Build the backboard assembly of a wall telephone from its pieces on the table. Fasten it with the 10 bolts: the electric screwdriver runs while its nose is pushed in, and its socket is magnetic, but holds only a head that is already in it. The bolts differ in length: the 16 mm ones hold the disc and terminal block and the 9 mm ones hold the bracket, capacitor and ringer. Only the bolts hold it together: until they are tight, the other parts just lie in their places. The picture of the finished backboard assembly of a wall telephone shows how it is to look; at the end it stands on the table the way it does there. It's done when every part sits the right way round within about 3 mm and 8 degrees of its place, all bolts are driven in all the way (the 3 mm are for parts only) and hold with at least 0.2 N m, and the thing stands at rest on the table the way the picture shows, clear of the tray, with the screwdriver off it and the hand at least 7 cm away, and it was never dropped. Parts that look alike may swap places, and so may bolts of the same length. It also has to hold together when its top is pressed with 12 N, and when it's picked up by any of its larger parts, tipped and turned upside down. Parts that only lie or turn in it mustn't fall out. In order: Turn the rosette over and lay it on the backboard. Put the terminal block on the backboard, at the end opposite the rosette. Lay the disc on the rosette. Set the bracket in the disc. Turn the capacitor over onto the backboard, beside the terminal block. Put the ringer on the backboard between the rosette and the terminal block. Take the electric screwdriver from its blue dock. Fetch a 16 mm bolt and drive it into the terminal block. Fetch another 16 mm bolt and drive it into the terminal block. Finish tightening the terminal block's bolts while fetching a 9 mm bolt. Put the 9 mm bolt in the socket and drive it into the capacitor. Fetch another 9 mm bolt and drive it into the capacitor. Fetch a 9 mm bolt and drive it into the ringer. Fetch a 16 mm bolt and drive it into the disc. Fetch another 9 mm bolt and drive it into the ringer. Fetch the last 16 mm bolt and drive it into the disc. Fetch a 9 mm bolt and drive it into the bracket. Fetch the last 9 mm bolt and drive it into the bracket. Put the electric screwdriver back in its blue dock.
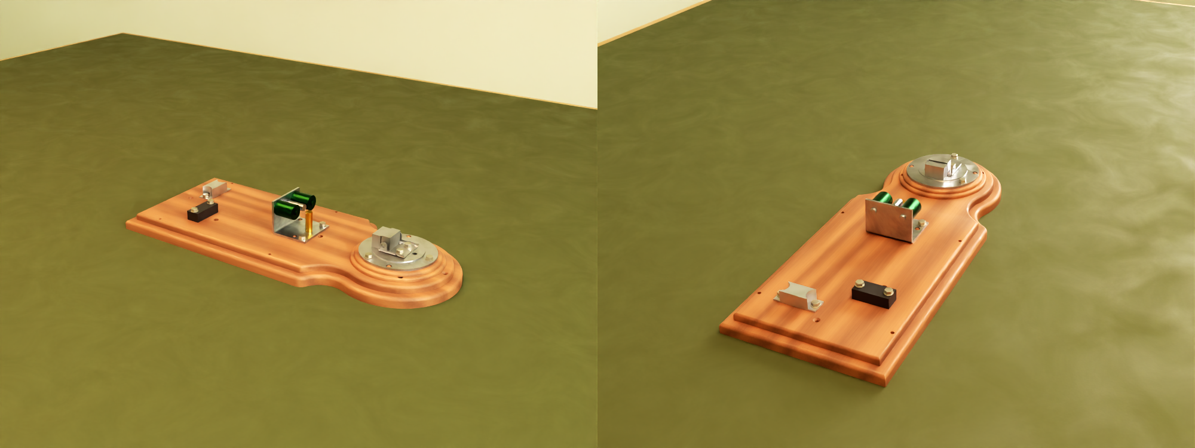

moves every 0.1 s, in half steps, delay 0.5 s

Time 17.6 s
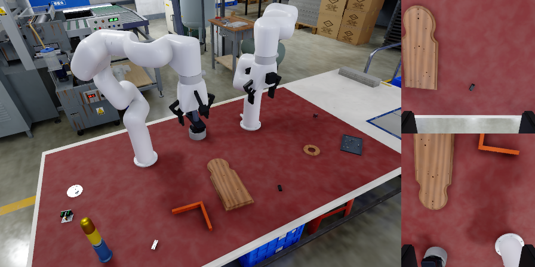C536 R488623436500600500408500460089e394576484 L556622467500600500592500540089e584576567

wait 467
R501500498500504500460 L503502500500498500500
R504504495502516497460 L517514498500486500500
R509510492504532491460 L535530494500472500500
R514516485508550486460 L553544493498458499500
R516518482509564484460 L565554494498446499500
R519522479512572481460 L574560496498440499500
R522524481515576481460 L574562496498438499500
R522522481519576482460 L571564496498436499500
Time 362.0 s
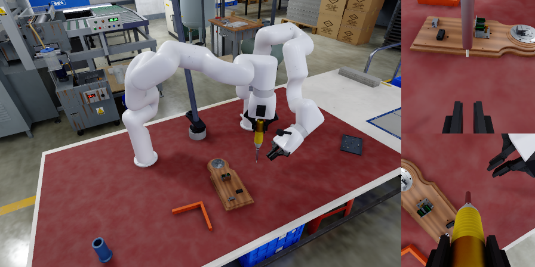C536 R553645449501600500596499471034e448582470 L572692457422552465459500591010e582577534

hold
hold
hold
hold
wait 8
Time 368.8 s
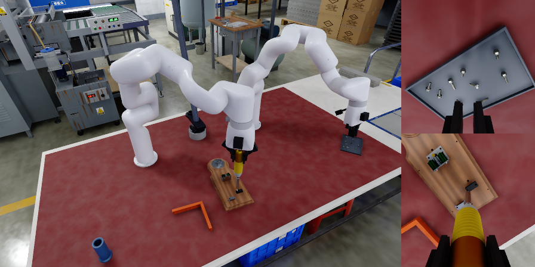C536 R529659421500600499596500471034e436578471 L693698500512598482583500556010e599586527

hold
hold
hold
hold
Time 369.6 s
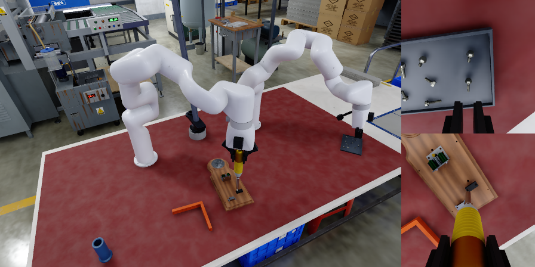C536 R529659421500600500596500470034e436578471 L700703502518597486563500578010e602590523

hold
hold
hold
hold
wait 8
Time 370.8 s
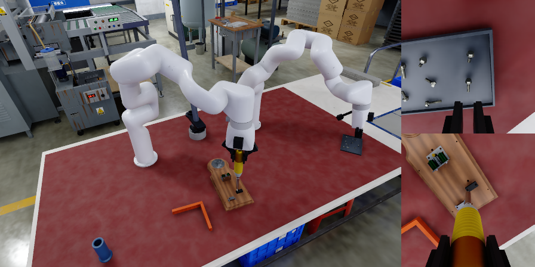C536 R529659421500600499596500470034e436578471 L700703502518597486563500578010e602590523

hold
hold
hold
hold
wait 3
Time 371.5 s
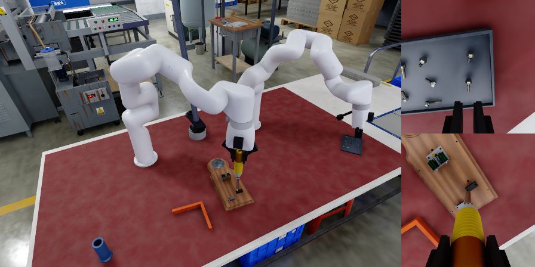C536 R529659421500600499596500470034e436578471 L700703502518597486563500578010e602590523

hold
hold
hold
hold
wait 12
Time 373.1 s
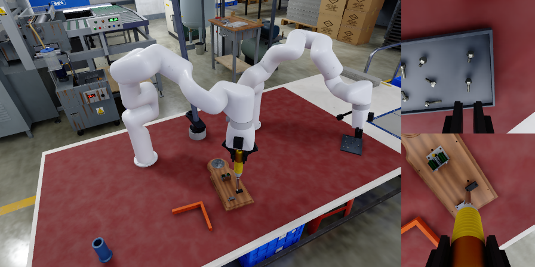C536 R529659421500600499596500470034e436578471 L700703502518597486563500578010e602590523

hold
hold
hold
hold
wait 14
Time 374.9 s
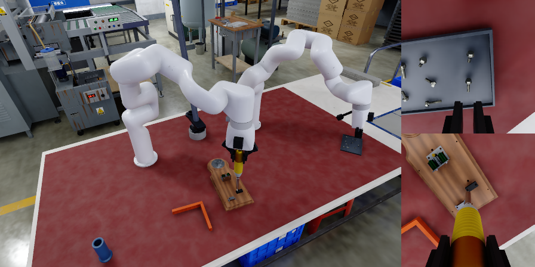C536 R529659421500600499596500470034e436578471 L700703502518597486563500578010e602590523

hold
hold
hold
hold
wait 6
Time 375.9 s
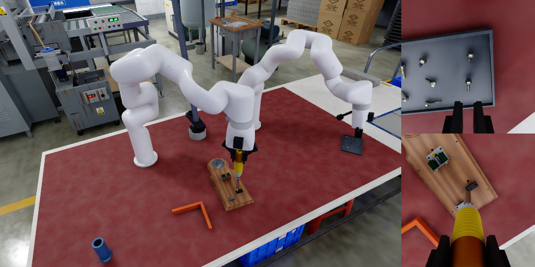C536 R529659421500600499596500470034e436578471 L700703502518597486563500578010e602590523

hold
hold
hold
hold
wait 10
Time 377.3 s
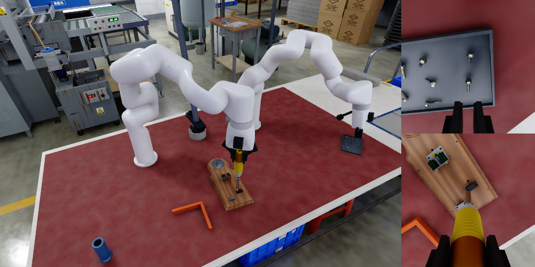C536 R529659421500600499596500470034e436578471 L700703502518597486563500578010e602590523

hold
hold
hold
hold
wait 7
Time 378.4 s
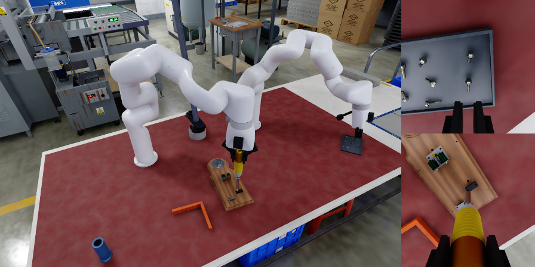C536 R529659421500600499596500470034e436578471 L700703502518597486563500578010e602590523

hold
hold
hold
hold
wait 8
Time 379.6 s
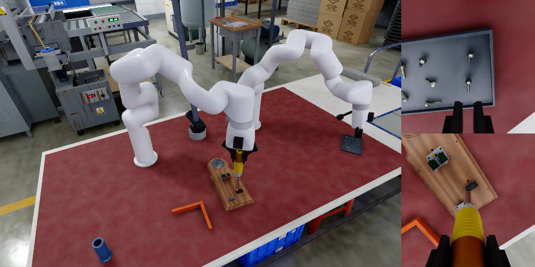C536 R529659421500600499596500470034e436578471 L700703502518597486563500578010e602590523

hold
hold
hold
hold
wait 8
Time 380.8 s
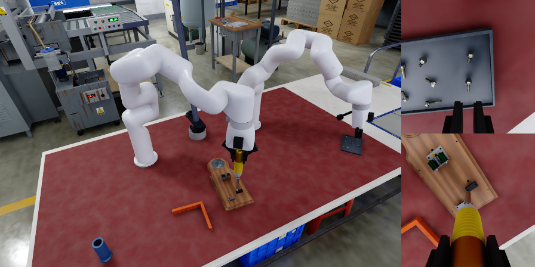C536 R529659421500600499596500470034e436578471 L700703502518597486563500578010e602590523

hold
hold
hold
hold
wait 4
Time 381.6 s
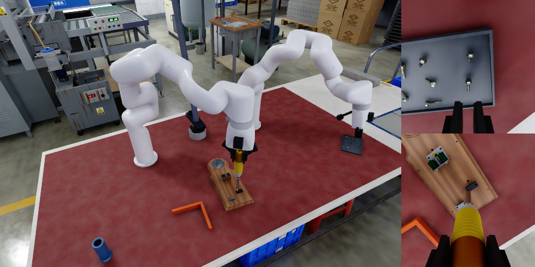C536 R529659421500600499596500470034e436578471 L700703502518597486563500578010e602590523

hold
hold
hold
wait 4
R500498503 L500506500499500502500
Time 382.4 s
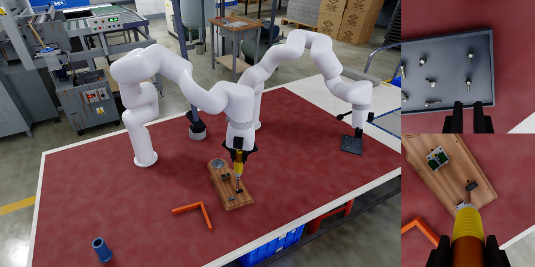C536 R529659421500600499596500470034e436578471 L700703502518597486563500578010e602590523

R499500504 L500518500499502502500
R499500504 L502524501
R499500502 L503518500
R500500500 L503512500500500500500
R500502500 L498514499
L498510499
hold
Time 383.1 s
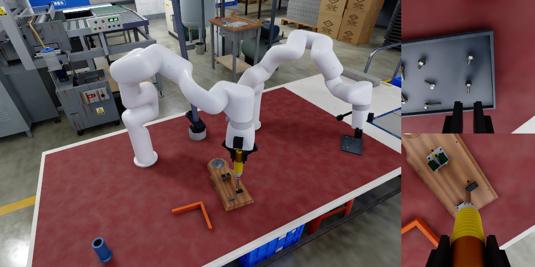C536 R529659421500600499596500471034e436577471 L700706502517598486564500577010e604591522

hold
hold
hold
hold
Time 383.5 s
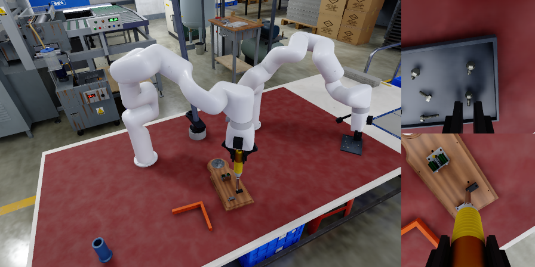C536 R529660422500600500596500471034e436577471 L701708502517598486564501577010e605592521

hold
hold
hold
hold
hold
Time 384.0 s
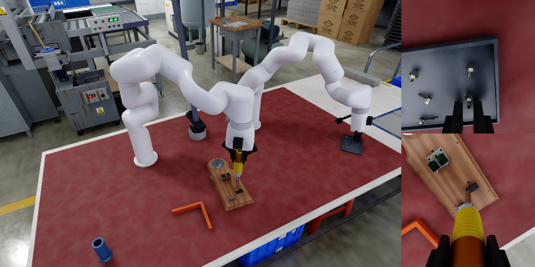C536 R529660422500600499596500471034e436577471 L701709502517598486564501577010e605592521

hold
hold
hold
hold
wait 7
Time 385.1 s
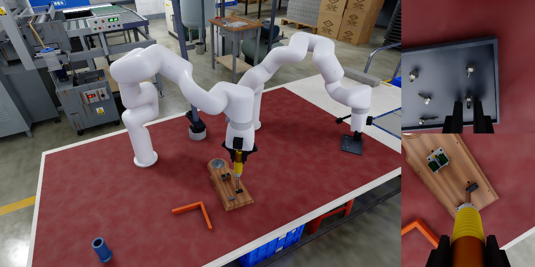C536 R529660422500600499596500471034e436577471 L701709502517598486564501577010e605592521

R498498499
R497498500500500497500
hold
R498496499
R498500499
R500502500
R500504500
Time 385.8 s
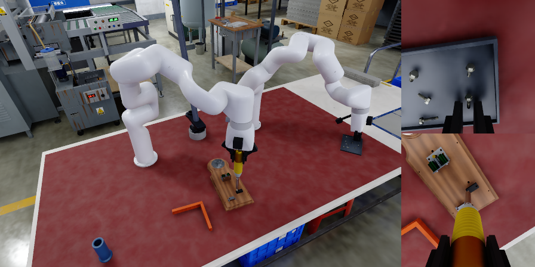C536 R528660421500600499596500471034e435577471 L701709502517598486564501577010e605592521

R500504500
R500504500
R500504500
R500504500 L500504500
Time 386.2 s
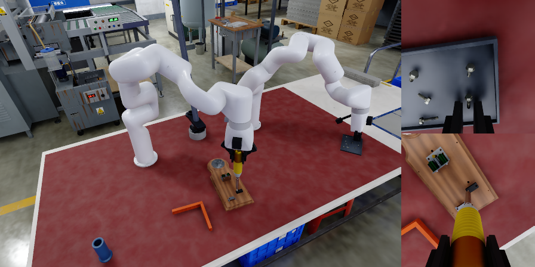C536 R528660421501600499596499470034e435577472 L701709502517598486564501577010e605592521

R500504500 L500508500
R500504500
R500504500 L500502500500500500495
L500504500500500500495
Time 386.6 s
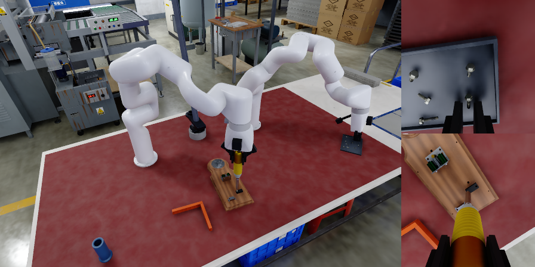C536 R528661421501600499596499470034e435577471 L701709502517598486564501577010e605592521

L500502500500500500495
L497502500500500500493
L498502499
hold
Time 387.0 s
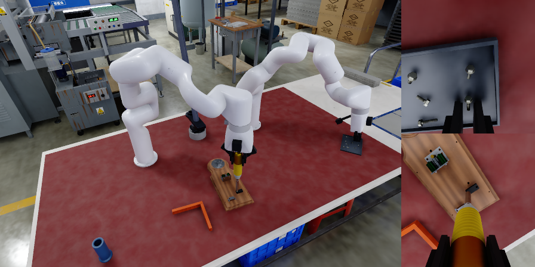C536 R528663421501600499596499470034e436577471 L701709502517598486564500577010e605593521

L500502500
hold
L500500500
L500490500
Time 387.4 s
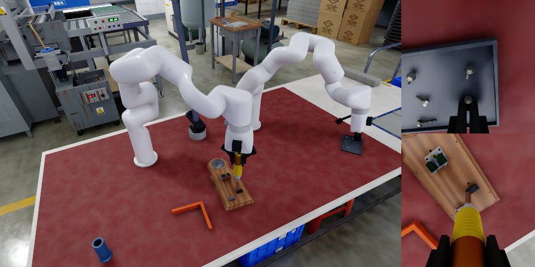C536 R528663421501600499596499470034e436577471 L701709502517598486564500577002e605593521

L500480500
L503474500
L500480500
hold
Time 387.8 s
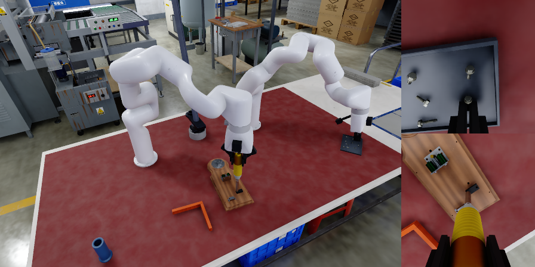C536 R528663421501600499596499471034e436577471 L701709502517598486564500577001e605593521

L500496500
hold
hold
Le493508477
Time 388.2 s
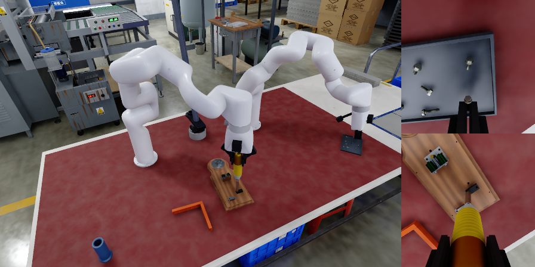C536 R528663421501600499596499470034e436577471 L701705502517598486564500577001e603591522

hold
hold
hold
hold
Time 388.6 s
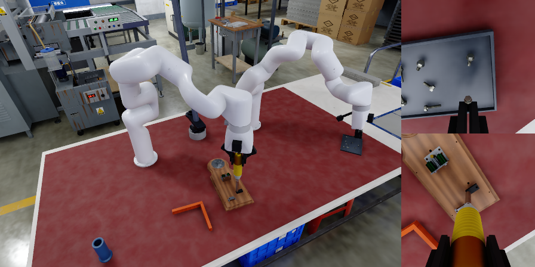C536 R528663421501600499596499471034e436577471 L701705502517598486564500577001e603590522

hold
hold
hold
hold
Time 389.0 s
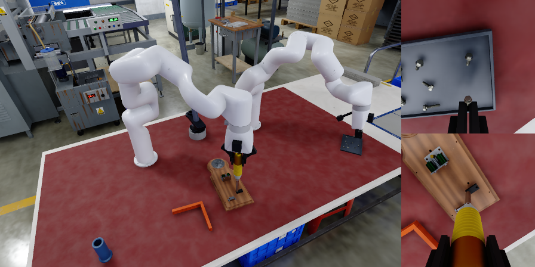C536 R528663421501600499596499471034e436577471 L701705502517598486564500577001e602591519

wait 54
L500496500
R500502500 L497482498500504500500
R500506500 L489474494500510500500
R500510500 L478482486502522501500
R500512500 L465496481502532504500
R499512502 L462498474500536503500
L463498477502536501500
L459500474500538503500
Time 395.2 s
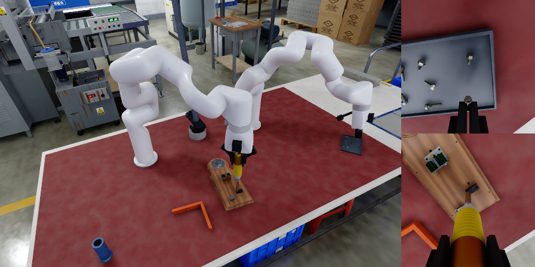C536 R528663421501600499596499470034e436577471 L700702502517597485565500576001e600590521

L461498475499536502500
L463498479499536502500
L458500476499538502500
L460500477499538502500
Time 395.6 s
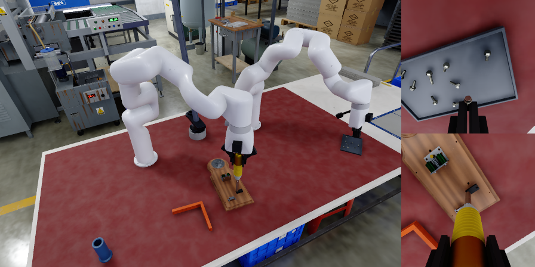C536 R528664421500600499596500471034e436577471 L693701498512598483581501558001e598587523

L460498477499538502500
L461498478499536502500
L458500476497536500500
L458498476497538500500
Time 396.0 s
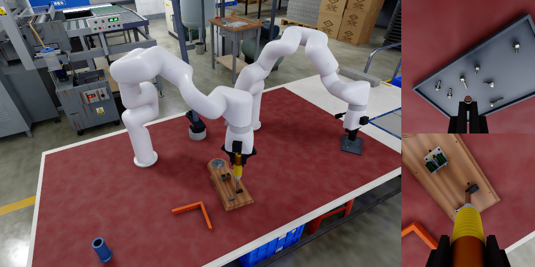C536 R528664421500600499596499471034e436577471 L684700492505598480594501533001e595584526

L459498478497538500500
L461498478496536499500
L460500480494536501500
L459500478494538501500
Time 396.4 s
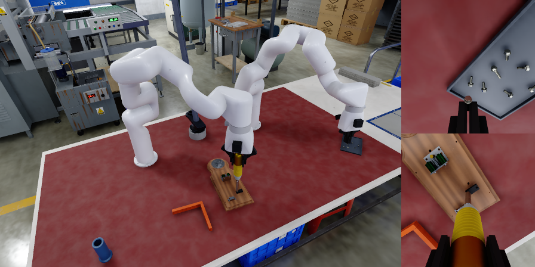C536 R528664421500600499596499471034e436577471 L676700487499598479600502506001e593583528

L460498480493538500500
L459498478493536500500
L460498480493536500500
L459498478491536498500
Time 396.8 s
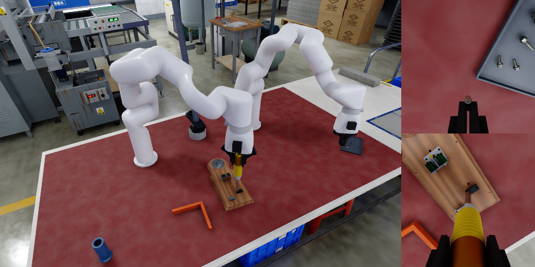C536 R528664421500600499596499471034e436577471 L667700482493597477597502478001e591581530

L457500480491536498500
L459498481491536498500
L460496480490536500500
L457498480490536500500
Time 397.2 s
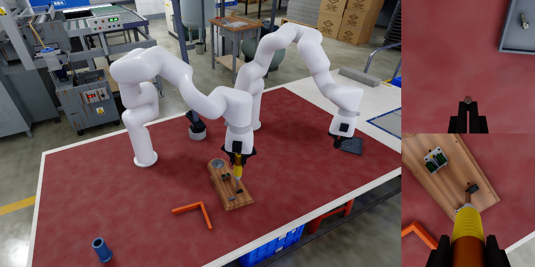C536 R528664421500600499596499471034e436577471 L658700478487596475587499451001e589580531

L456500482488536499500
L459498481490536497500
L461498482490536497500
L457498480488536499500
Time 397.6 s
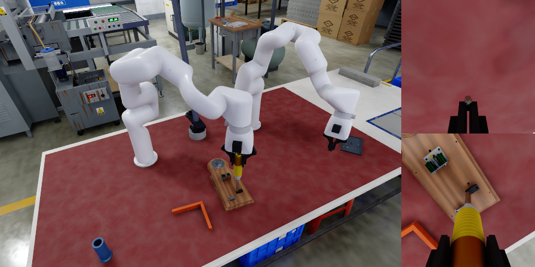C536 R528664421500600499596499471034e436577471 L649699473481594473571494430001e587579533

L458500483487534497500
L458498483486534499500
L459498484486534499500
L458498483487534497500
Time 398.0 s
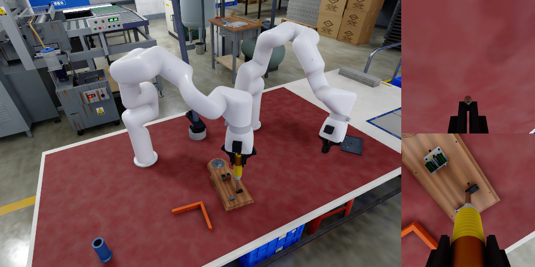C536 R528664421500600499596499471034e436577471 L640699469475593472549487414001e586578533

L458498483485534496500
L458498483484532498500
L459500484484532498500
L458498483482534497500
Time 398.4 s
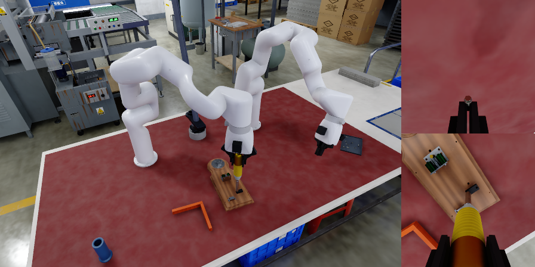C536 R528664421500600499596499471034e436577471 L630699465468590470524478406001e584578534

L457498484482534497500
L457498484482532497500
L457500484482532497500
L458498486481532495500
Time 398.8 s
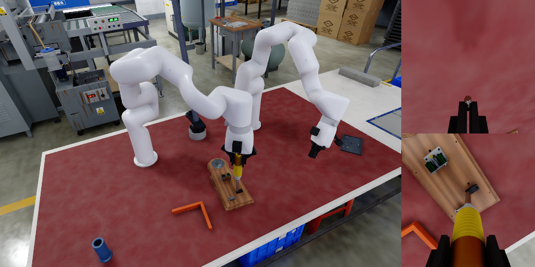C536 R528664421500600499596499471034e436577471 L621698462463588469499466406001e583577534

L457498484481532495500
L458498486480532497500
L455498486481530498500
L458500488480530497500
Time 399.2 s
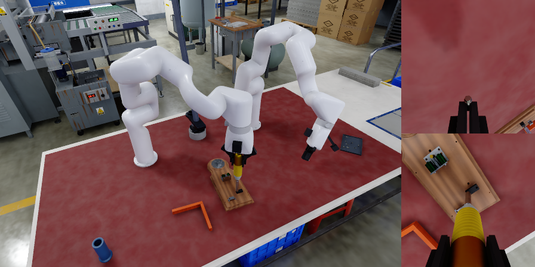C536 R528664421500600499596499471034e436577471 L612698458457585468475455414001e582577534

L457498484478530496500
L460498487478528496500
L455498486478530496500
L456498489478530496500
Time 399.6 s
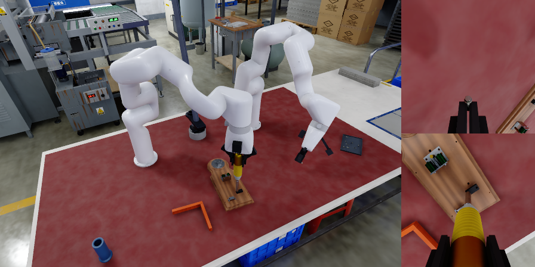C536 R528664421500600499596499471034e436577471 L603698455452581467454444430001e581577534

L456498489478528496500
L457498487476528495500
L457498487476528495500
L456498489478528496500
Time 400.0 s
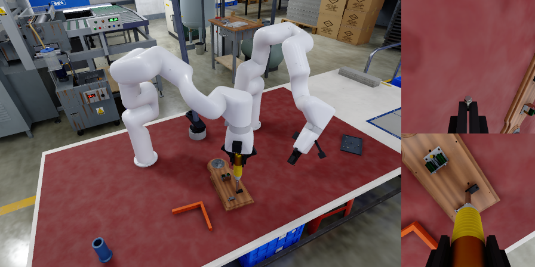C536 R528664421500600499596499471034e436577471 L593697452447577465439437453001e580577533

L456498489475526496500
L457498487474526495500
L457500490475526496500
L456498489474526495500
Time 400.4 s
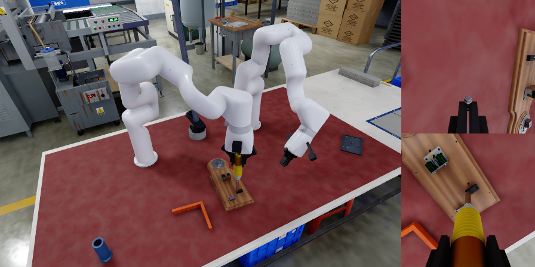C536 R528664421500600499596499471034e436577471 L584697449442573465428433479001e579577533

L456498489474526495500
L457498490474526495500
L456498492474526495500
L454498490474524495500
